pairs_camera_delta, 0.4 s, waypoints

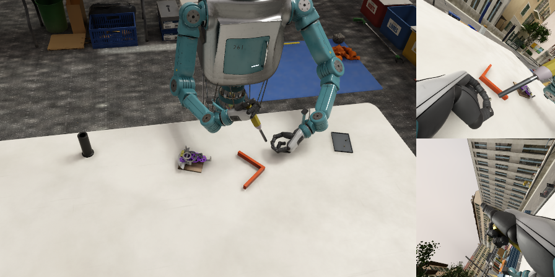R 193 -155 1317, 72 -69 0, 47 49 -74, 0, tips 68 94 80, 22 42 73, 4 37 63. L 258 21 1473, -94 3 33, 13 -89 44, 0, tips 18 -39 106, 19 -51 108, 6 -45 62. Base. Camera 1876, 4 -69 -72

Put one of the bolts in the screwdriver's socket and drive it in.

R: position x=+2 y=+3 z=+3 rotation rx=-0.2 ry=-0.2 rz=+0.0 thumb thumb_x=-4 thumb_y=+2 thumb_z=+0 index index_x=+1 index_y=+0 index_z=-7 middle middle_x=+0 middle_y=+1 middle_z=-5 | L: position x=-13 y=+6 z=+2 rotation rx=+0.1 ry=-0.5 rz=+0.4 thumb thumb_x=+3 thumb_y=-19 thumb_z=-13 index index_x=+4 index_y=+19 index_z=-15 middle middle_x=+0 middle_y=+0 middle_z=+0
